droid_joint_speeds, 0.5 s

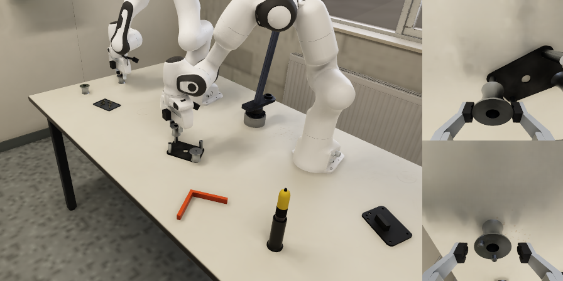R joints -63 20 -2 145 2 15 -61, 250 -772 49, 0 0 -100, 9 100 0, 68. L joints 37 26 15 126 -11 30 53, 394 -81 84, -1 0 -100, 12 99 -1, 50. Camera 1165 944 818, -58 -62 -53, -74 67 4

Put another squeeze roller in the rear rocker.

[0.00, 0.04, 0.00, -0.01, 0.00, -0.03, 0.00, 0.14, 0.03, 0.09, -0.03, -0.01, -0.04, -0.08, 0.03, 0.51]
